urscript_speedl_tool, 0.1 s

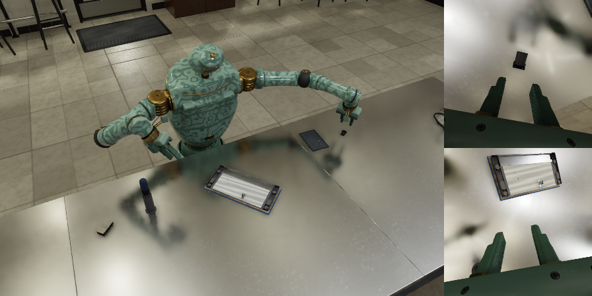R -218 938 957, 55 84 -2, 74 -50 -46, 40. L 635 1102 1365, 18 95 25, -80 0 60, 37. Base. Camera 1192, -2 68 73, 100 2 0

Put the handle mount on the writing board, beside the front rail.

speedl(in_tool([0.000, 0.000, 0.000, 0.00, 0.00, 0.00]), a=5) # right
rq_move(162) # right
speedl(in_tool([0.007, 0.001, 0.027, 0.00, 0.00, 0.00]), a=5) # left
rq_move(161) # left
set_base([0.000, 0.000, 0.00])
